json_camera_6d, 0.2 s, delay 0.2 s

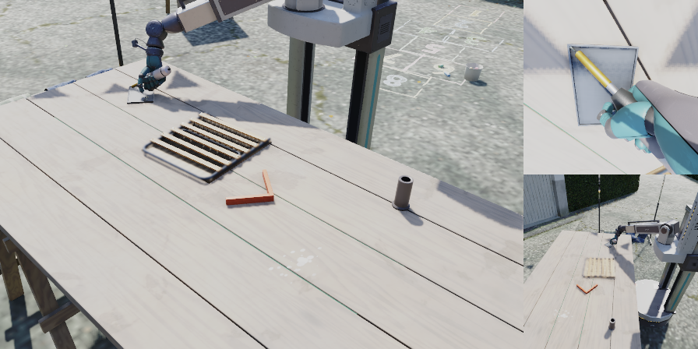R -446 -314 1906, -39 78 -49, 33 61 72, 0, tips 34 65 102, 19 32 74, 6 29 74, -8 26 69, -21 27 69. Base. Camera 853, 1 -83 -56
{"arm": {"position": [-0.446, -0.314, 1.906], "rotation": [-0.860, -0.116, 0.498, 0.332, 0.614, 0.716], "gripper": 0.000, "thumb": [0.034, 0.065, 0.102], "index": [0.019, 0.032, 0.074], "middle": [0.006, 0.029, 0.074], "ring": [-0.008, 0.026, 0.069], "little": [-0.021, 0.027, 0.069]}, "base": [0.000, 0.000, 0.000]}

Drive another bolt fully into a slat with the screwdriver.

{"arm": {"position": [-0.452, -0.323, 1.901], "rotation": [-0.824, -0.139, 0.549, 0.266, 0.761, 0.592], "gripper": 0.000, "thumb": [0.032, 0.070, 0.099], "index": [0.021, 0.031, 0.066], "middle": [0.005, 0.028, 0.072], "ring": [-0.008, 0.029, 0.052], "little": [-0.018, 0.027, 0.052]}, "base": [0.000, 0.000, 0.000]}
